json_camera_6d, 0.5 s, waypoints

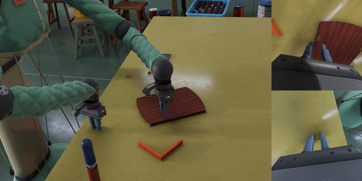R -180 166 1409, 9 84 54, -85 -22 48, 22. L 127 88 1379, 9 84 54, -27 -50 82, 30. Camera 1655, -9 -84 -54
{"right": {"position": [-0.180, 0.166, 1.409], "rotation": [-0.516, 0.502, -0.695, -0.852, -0.219, 0.475], "gripper": 0.022}, "left": {"position": [0.127, 0.088, 1.379], "rotation": [-0.958, 0.217, -0.186, -0.272, -0.497, 0.824], "gripper": 0.030}}

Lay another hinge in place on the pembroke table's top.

{"right": {"position": [-0.182, 0.148, 1.397], "rotation": [-0.508, 0.503, -0.699, -0.857, -0.212, 0.470], "gripper": 0.000}, "left": {"position": [0.127, 0.088, 1.379], "rotation": [-0.958, 0.217, -0.186, -0.272, -0.495, 0.825], "gripper": 0.030}}
